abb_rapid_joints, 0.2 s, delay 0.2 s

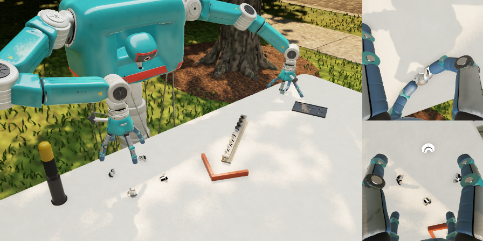R joints 63 61 -79 128 72 -79 -8, 331 -221 128, 0 0 -100, 0 100 0, 126, tips 0 -73 123, 72 0 123, 0 72 123, -72 0 123. L joints 10 80 -44 53 -76 56 -111, 263 744 8, 0 0 -100, 23 -97 0, 29, tips 0 22 110, 90 0 114, 0 -21 110, -90 0 113. Torso joints 486. Base. Camera 1072 -571 734, -67 53 -53, 62 79 0
T_ROB_R: MoveAbsJ [63.3,60.6,-78.8,128.2,72.0,-78.7,-8.2], vmax, fine, tool0;
T_ROB_R: g_MoveTo 126.1;
T_ROB_R: Set_thumb [0.0,-72.6,123.2];
T_ROB_R: Set_index [72.4,0.0,123.3];
T_ROB_R: Set_middle [0.0,72.4,123.3];
T_ROB_R: Set_ring [-72.4,0.0,123.3];
T_ROB_L: MoveAbsJ [10.2,79.8,-43.7,52.8,-76.1,56.4,-110.5], vmax, fine, tool0;
T_ROB_L: g_MoveTo 29.4;
T_ROB_L: Set_thumb [0.0,21.8,110.4];
T_ROB_L: Set_index [90.3,0.0,113.7];
T_ROB_L: Set_middle [0.0,-21.0,109.9];
T_ROB_L: Set_ring [-89.7,0.0,113.4];
Set_torso [486.2];
Set_base [0.0,0.0,0.0];

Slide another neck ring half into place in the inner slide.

T_ROB_R: MoveAbsJ [63.3,60.6,-78.7,128.2,71.9,-78.6,-8.0], vmax, fine, tool0;
T_ROB_L: g_MoveTo 25.7;
T_ROB_L: Set_thumb [0.0,20.8,110.4];
T_ROB_L: Set_index [87.7,0.0,114.9];
T_ROB_L: Set_middle [0.0,-19.6,110.0];
T_ROB_L: Set_ring [-87.7,0.0,115.4];
